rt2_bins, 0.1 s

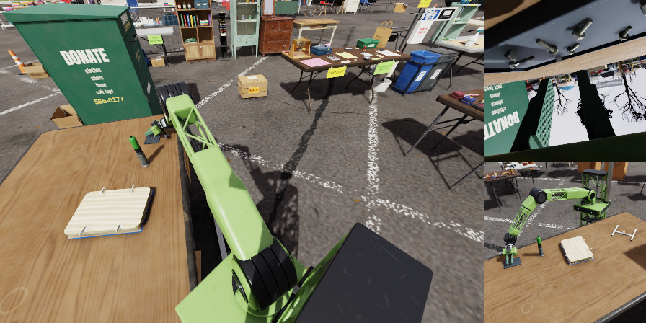R 1212 -109 32, 67 58 -47, -65 76 0, 29. Base. Camera -2 138 790, 51 -49 -71, -70 -72 0

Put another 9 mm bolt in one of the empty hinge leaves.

0 128 128 125 128 128 128 223 128 128 128
